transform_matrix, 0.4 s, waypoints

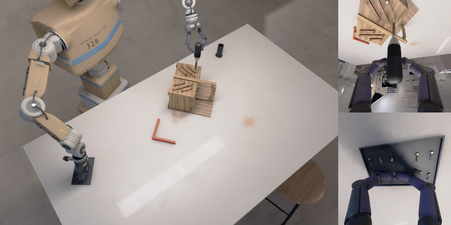R 365 -554 763, 5 -12 -99, -37 92 -13, 7, tips 0 -12 130, 0 12 131. L 567 216 1099, 49 -35 -80, 58 82 -1, 28, tips 0 22 145, 0 -23 146. Base. Camera 996 -780 2135, -28 47 -84, 85 52 0
right matrix: -0.928 -0.370 0.051 0.365 -0.373 0.920 -0.120 -0.554 -0.003 -0.131 -0.991 0.763; gripper: 0.007; thumb: 0.000 -0.012 0.130; index: 0.000 0.012 0.131
left matrix: -0.654 0.577 0.489 0.567 0.457 0.817 -0.352 0.216 -0.603 -0.007 -0.798 1.099; gripper: 0.028; thumb: 0.000 0.022 0.145; index: 0.000 -0.023 0.146
base: 0.000 0.000 0.000

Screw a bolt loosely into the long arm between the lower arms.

right matrix: -0.932 -0.360 0.046 0.365 -0.363 0.924 -0.119 -0.554 0.001 -0.128 -0.992 0.763; gripper: 0.008
left matrix: -0.654 0.576 0.490 0.567 0.456 0.817 -0.352 0.216 -0.603 -0.007 -0.798 1.100; gripper: 0.014; thumb: 0.000 -0.006 0.133; index: 0.000 0.018 0.124
base: 0.000 -0.001 0.000
